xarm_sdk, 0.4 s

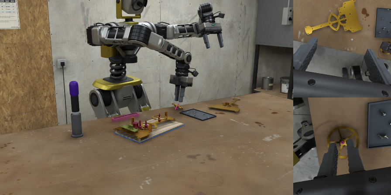R 369 39 54, -3 -12 -99, 100 -1 -2, 17. L 399 287 307, 41 -11 -91, -26 -97 0, 83. Base. Camera 1325 -1093 450, -70 67 -25, 69 72 -1
right.set_servo_cartesian([369.1, 38.6, 53.7, -178.6, 6.6, 89.6])
right.set_gripper_position(135)
left.set_servo_cartesian([398.6, 286.5, 306.8, -180.0, -25.0, -15.0])
left.set_gripper_position(641)
base.move(0.0, 0.0, 0.0)

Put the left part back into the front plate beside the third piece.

right.set_servo_cartesian([369.8, 36.3, 35.0, -178.2, 6.3, 89.2])
left.set_servo_cartesian([398.6, 286.6, 306.7, -180.0, -25.0, -15.0])
base.move(0.0, -0.1, 0.0)
